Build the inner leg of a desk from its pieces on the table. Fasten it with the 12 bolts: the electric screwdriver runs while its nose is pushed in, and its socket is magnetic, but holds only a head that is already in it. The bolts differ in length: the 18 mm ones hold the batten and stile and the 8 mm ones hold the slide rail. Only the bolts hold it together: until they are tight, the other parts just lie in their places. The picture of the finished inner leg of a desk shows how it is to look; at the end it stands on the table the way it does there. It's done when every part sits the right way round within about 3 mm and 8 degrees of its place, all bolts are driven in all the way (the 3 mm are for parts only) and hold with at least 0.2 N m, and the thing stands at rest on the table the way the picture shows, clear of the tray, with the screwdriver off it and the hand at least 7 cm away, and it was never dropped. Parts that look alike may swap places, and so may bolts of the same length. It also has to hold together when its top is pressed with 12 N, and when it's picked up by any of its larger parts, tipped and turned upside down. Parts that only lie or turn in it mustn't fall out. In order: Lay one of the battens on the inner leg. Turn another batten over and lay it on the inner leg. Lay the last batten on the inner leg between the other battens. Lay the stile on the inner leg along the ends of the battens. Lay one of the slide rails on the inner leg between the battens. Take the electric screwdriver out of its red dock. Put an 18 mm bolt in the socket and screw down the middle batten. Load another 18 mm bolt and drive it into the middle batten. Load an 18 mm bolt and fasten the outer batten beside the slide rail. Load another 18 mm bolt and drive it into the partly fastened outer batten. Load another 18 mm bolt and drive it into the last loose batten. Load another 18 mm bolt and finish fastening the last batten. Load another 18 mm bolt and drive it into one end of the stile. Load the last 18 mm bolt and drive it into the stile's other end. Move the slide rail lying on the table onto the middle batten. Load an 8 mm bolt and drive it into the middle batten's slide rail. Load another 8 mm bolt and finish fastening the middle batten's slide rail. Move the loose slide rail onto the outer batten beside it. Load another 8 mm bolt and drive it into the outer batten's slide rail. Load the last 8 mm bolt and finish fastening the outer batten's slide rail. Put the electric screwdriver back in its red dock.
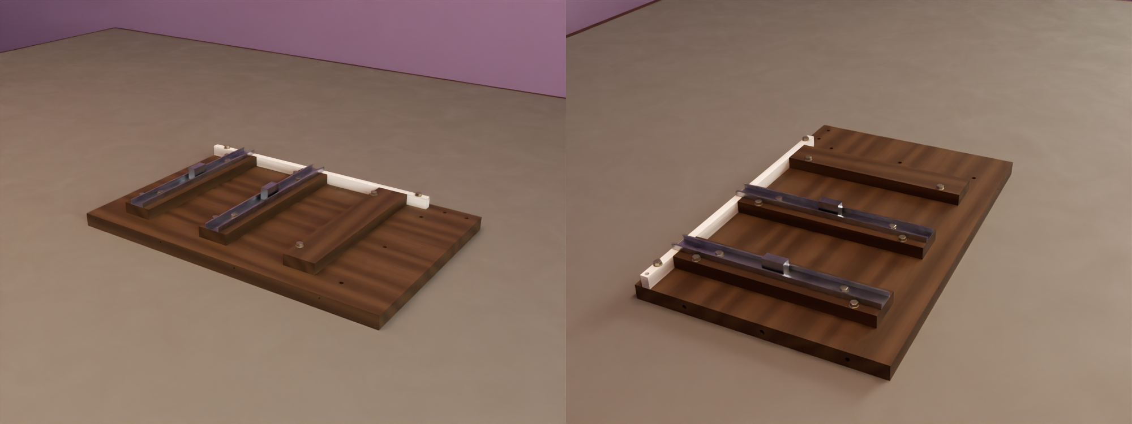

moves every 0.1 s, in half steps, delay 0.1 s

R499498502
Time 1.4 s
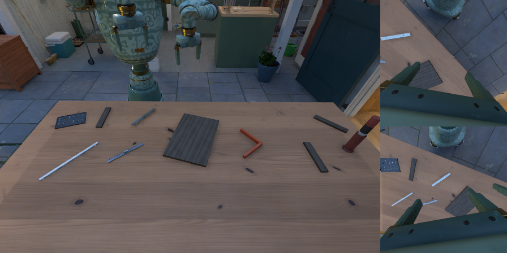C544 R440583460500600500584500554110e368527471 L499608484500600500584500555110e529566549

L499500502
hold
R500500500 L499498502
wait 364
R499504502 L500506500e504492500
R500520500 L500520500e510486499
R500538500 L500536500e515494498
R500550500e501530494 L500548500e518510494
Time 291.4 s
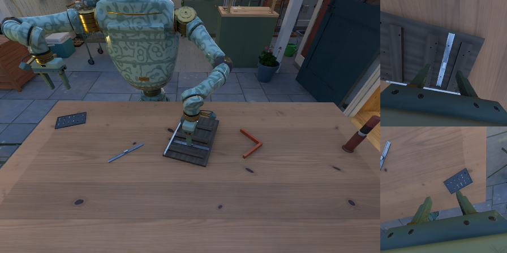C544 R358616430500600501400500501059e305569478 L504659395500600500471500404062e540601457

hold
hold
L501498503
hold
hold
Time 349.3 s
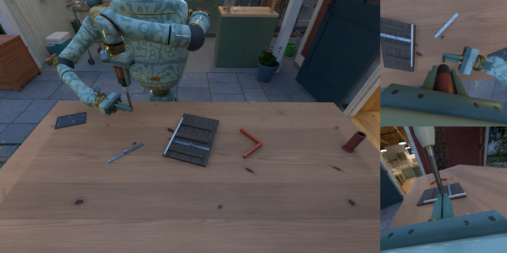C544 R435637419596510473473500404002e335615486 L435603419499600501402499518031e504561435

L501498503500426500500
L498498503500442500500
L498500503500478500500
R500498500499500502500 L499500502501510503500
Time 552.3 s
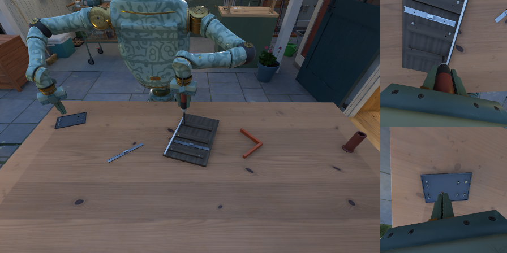C544 R339660440511599497580493560002e314577506 L494640430499600500404499527031e562586456

R558488486484440481500
R561488488481438481500
R561488486478436482500
R559488487475438483500
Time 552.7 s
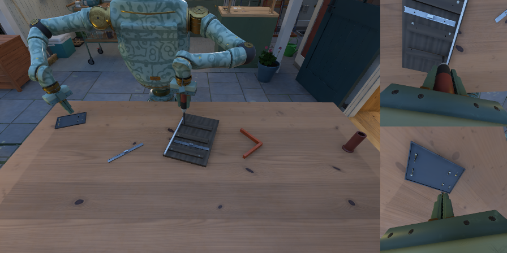C544 R352657437527596492543495590002e314579505 L494640430499600500404499527031e562586456

R557488488474442484500
R557488488472444485500
R557488488469444486500
R558490489467442485500
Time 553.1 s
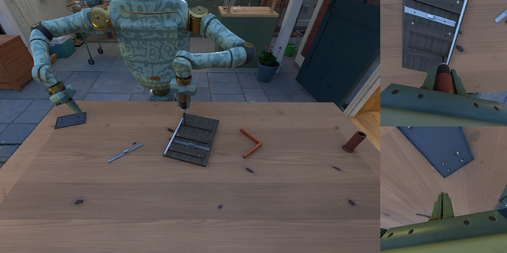C544 R364655434542590487501514599002e315581504 L494640430499600500404499527031e562586456

R557488491466444486500
R554486489463448487500
R555486487461450488500
R559488487458450488500
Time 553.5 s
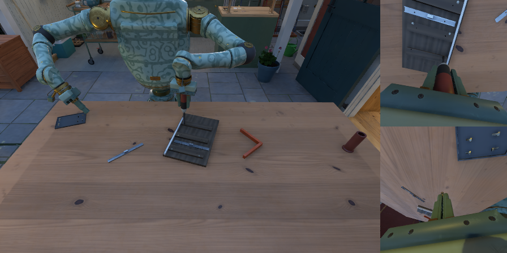C544 R377652432557581484465541584002e316586503 L494640430499600500404499527031e562586456

R561488486453450488500
R558486486452452490500
R555486487452456490500
R554486489451458491500
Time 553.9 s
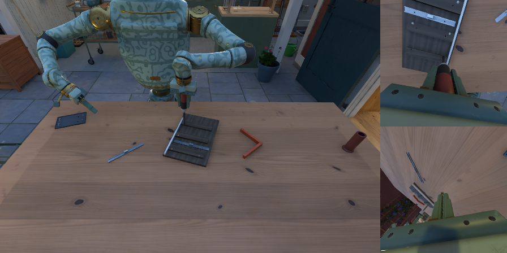C544 R389649429569570480445568548002e318592501 L494640430499600500404499527031e562586456

R556486490449460492500
R557486491447460491500
R556488490447462491500
R553488490446466493500
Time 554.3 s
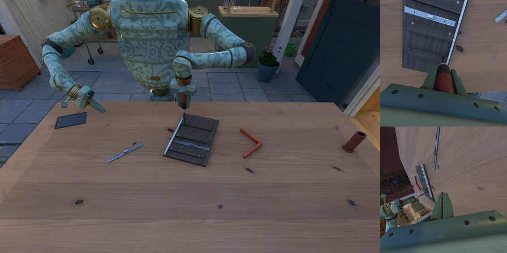C544 R401647427579557478442581501002e322600500 L494640430499600500404499527031e562586456

R552486488441468492500
R556484485439468493500
R558484486439472493500
R558484489438474495500
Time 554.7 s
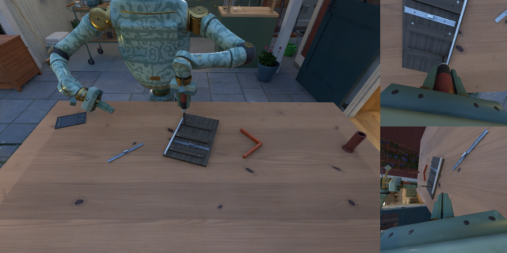C544 R413644424587542475451573453002e327610498 L494640430499600500404499527031e562586456

R553484490438476495500
R550484488439480493500
R551486489438482495500
R556486490435484495500
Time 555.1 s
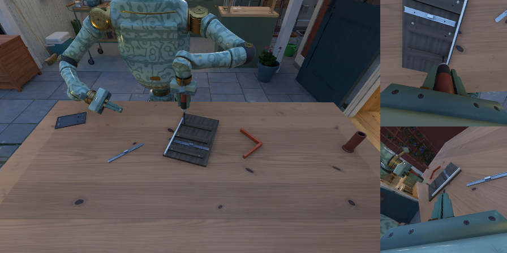C544 R424641421593526474464543417002e336620497 L494640430499600500404499527031e562586456

R553486490438488495500
R546488491442490495500
R535492493455494496500
R524494496471496498500
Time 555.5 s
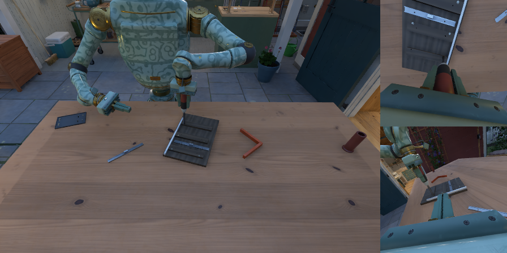C544 R434638419596512473472507404002e345628497 L494640430499600500404499527031e562586456

R511496497484498499500
hold
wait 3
L502508501
L502502501
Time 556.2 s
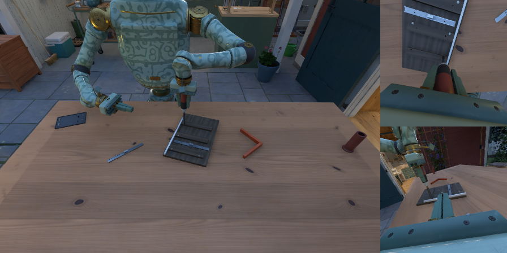C544 R436638419596510473473500404002e347630496 L494640430499600500404499527031e562586456

L500496500
L500496500500496500500
L500498500500494500500
L500496500500494500500
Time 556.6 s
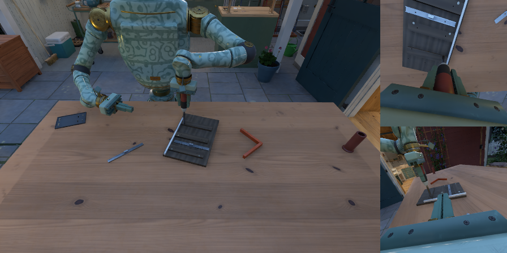C544 R436638419596510473473500404002e347630496 L494639429499600500403499525031e562585455

L499494502
L499490502498498499500
L499488502
L500492500500498500500
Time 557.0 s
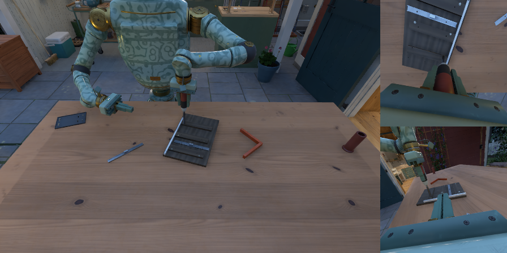C544 R436638419596510473473500404002e347629496 L494638430500600500403500523031e562584455

hold
hold
hold
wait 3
L499480502
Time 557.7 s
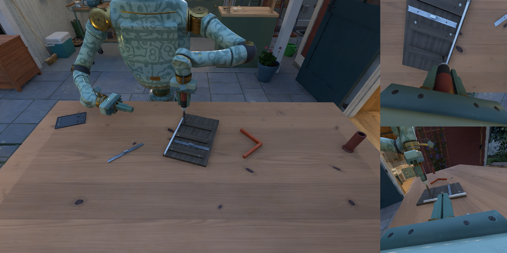C544 R436638419596510473473500404002e347629496 L494638429500600500403500522031e562584455

L496452502
L480436497
L457436490500502500500
L436442486
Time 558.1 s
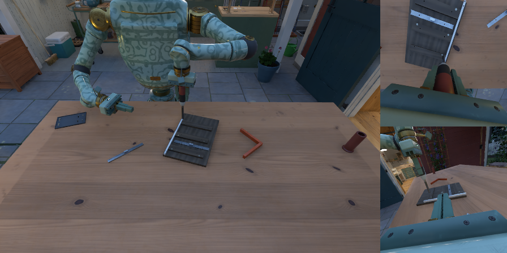C544 R436638419596510473473500404002e347630496 L490626429499600500403499523031e559576451

L427446485500502500500
L425448484
L427446485499504502500
L428444484
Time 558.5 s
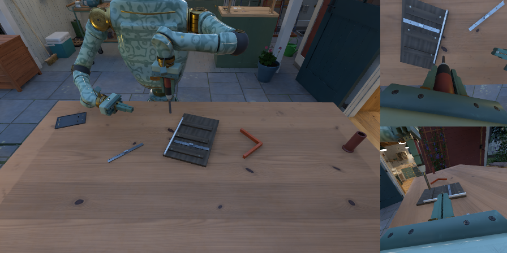C544 R436638419596510473473500404002e347630496 L474615425500600500403500525031e544568442

L430444485
L427446485500502500500
L424446486
L421452487499502502500
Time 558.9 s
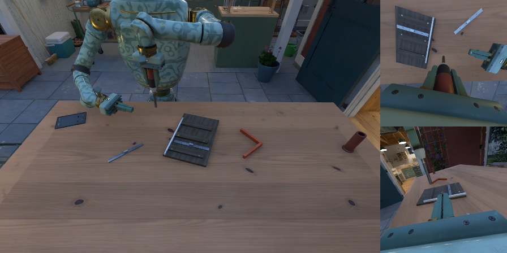C544 R436638419596510473473500404002e347630496 L458603422500600501403500526031e528558437

L421462484
L424478482499502502500
L430494485
L451502491
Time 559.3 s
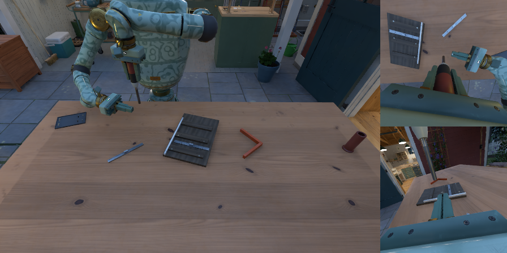C544 R436638419596510473473500404002e347630496 L441599418499600501404499527031e511554436

L480502497
hold
hold
hold
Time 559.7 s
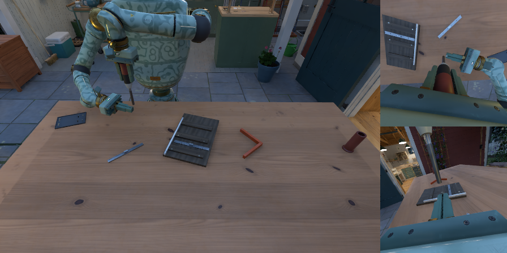C544 R436638419596510473473500404002e347629496 L439599418499600500404499527031e509555436

hold
hold
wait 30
L499498502
L493500503
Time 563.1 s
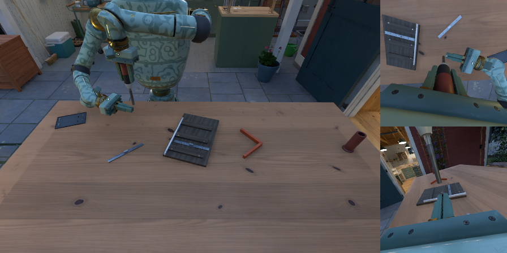C544 R436638419596510473473500404002e347630496 L439599418499600500404499527031e509555436

L486504503
L483510504
L485512505
L491510504
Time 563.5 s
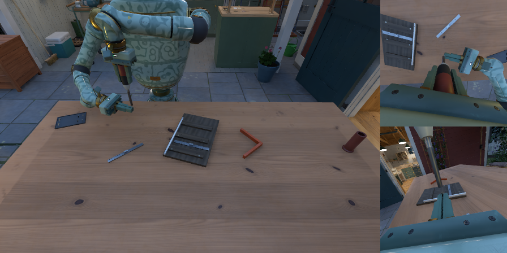C544 R436638419596510473473500404002e347630496 L435601419499600500404499527031e506557436

R502498501 L497508501
hold
L501502503
L501502503
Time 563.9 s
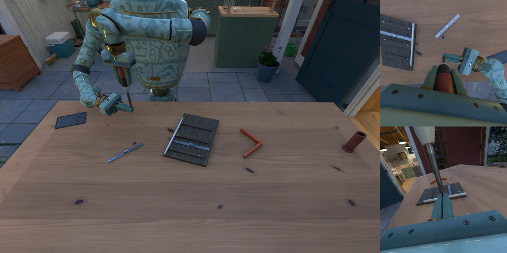C544 R436638419596510473473500404002e347630496 L435603419499600500404499527031e505558436

L500502500
L500500500
hold
hold
hold
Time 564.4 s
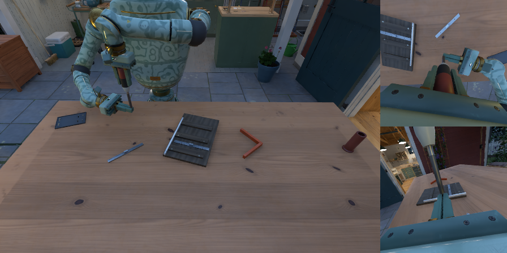C544 R436638419596510473473500404002e347629496 L435604419499600500404499527031e505558436

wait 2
L501498503500516500500
L502500504498538499500
L501500503498550499500
L496498502500550500500
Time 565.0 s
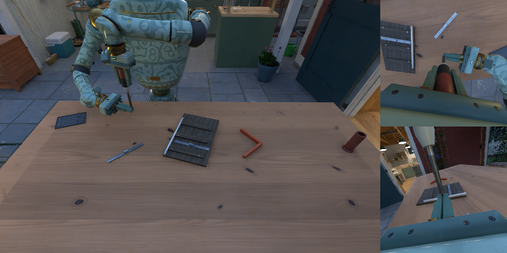C544 R436638419596510473473500404002e347629496 L435604419499600499410500545031e505561435

L494498501500550500500
L496498500502550501500
L500498500502550501500
L503498499501548503500
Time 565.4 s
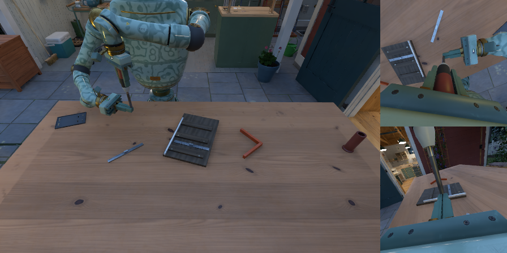C544 R436638419596510473473500404001e347629496 L434604419500600500434500575031e503564435

L503498502499512502500
L502498504499464502500e506494499
L500498504500438500500
L498498503500428500500
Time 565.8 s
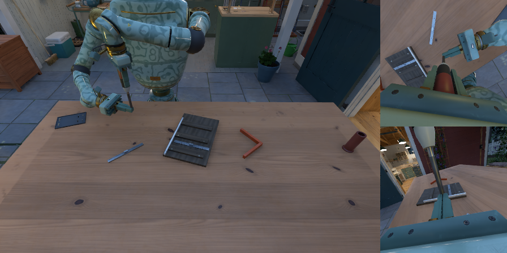C544 R436638419596510473473500404001e347630496 L435604419499600500431500572031e504564435

L498496503500426500500
L499496502502426501500
L500496500502426501500
L503496499502426501500
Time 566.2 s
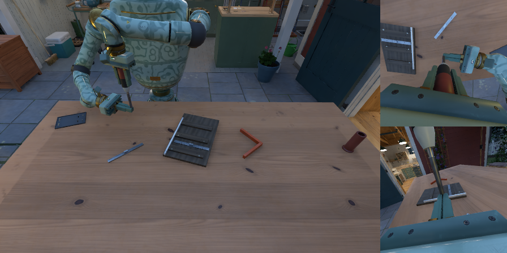C544 R436638419596510473473500404001e347630496 L435604419500600500403500525031e505557436

L502496501500426500500
L503496502500430500500
L501496503500458500500
L499498502500494500500
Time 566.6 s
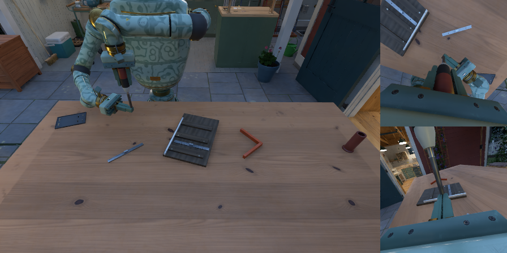C544 R436638419596510473473500404001e347630496 L435604419499600500404499473031e506552437

L499498502500520500500
L499496502500532500500
L499494502500526500500
hold
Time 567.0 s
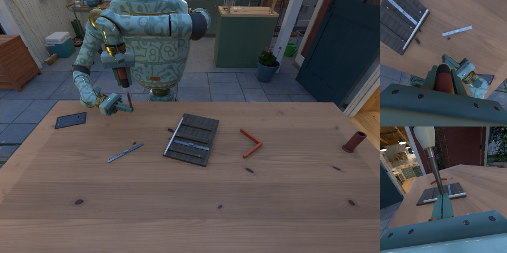C544 R436637419596510473473500404001e347630496 L435604419500600500401500487031e505554436

hold
hold
hold
hold
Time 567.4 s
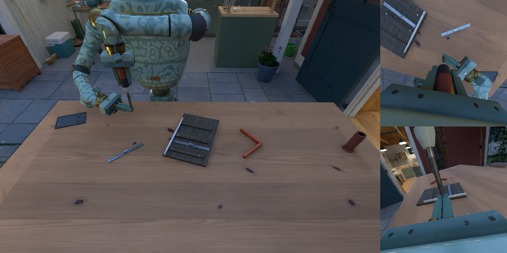C544 R436637419596510473473500404001e347630496 L435604419500600500401500489031e505554436

hold
hold
hold
hold
